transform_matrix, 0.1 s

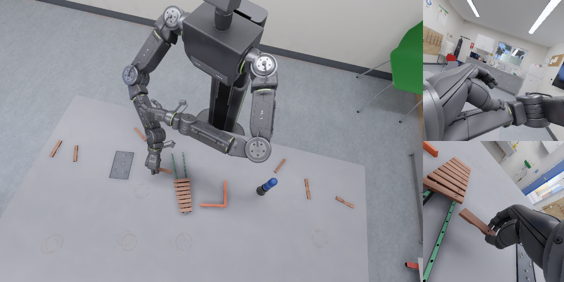R 551 7 54, 4 -1 -100, 92 40 3, 12, tips 14 29 104, 20 53 105, 5 53 105, -8 36 47, -18 35 43. L 395 -118 347, -35 -89 -29, -83 44 -35, 32, tips 12 -17 104, 20 -62 106, 6 -62 105, -8 -34 55, -18 -33 50. Base. Camera 683 368 1137, -35 -19 -92, -58 81 5
right matrix: -0.400 0.916 0.036 0.551 0.916 0.400 -0.009 0.007 -0.023 0.029 -0.999 0.054; gripper: 0.012; thumb: 0.014 0.029 0.104; index: 0.020 0.053 0.105; middle: 0.005 0.053 0.105; ring: -0.008 0.036 0.047; little: -0.018 0.035 0.043
left matrix: -0.438 -0.829 -0.347 0.395 -0.116 0.435 -0.893 -0.118 0.892 -0.350 -0.287 0.347; gripper: 0.032; thumb: 0.012 -0.017 0.104; index: 0.020 -0.062 0.106; middle: 0.006 -0.062 0.105; ring: -0.008 -0.034 0.055; little: -0.018 -0.033 0.050
base: 0.000 0.000 0.000

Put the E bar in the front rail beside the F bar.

right matrix: -0.399 0.916 0.035 0.552 0.917 0.400 -0.006 0.007 -0.020 0.030 -0.999 0.054; gripper: 0.000; thumb: 0.015 0.039 0.100; index: 0.018 0.046 0.103; middle: 0.005 0.048 0.103; ring: -0.008 0.036 0.046; little: -0.017 0.034 0.044
left matrix: -0.437 -0.830 -0.347 0.396 -0.118 0.436 -0.892 -0.119 0.892 -0.349 -0.288 0.346; little: -0.018 -0.033 0.049
base: -0.018 0.033 0.043
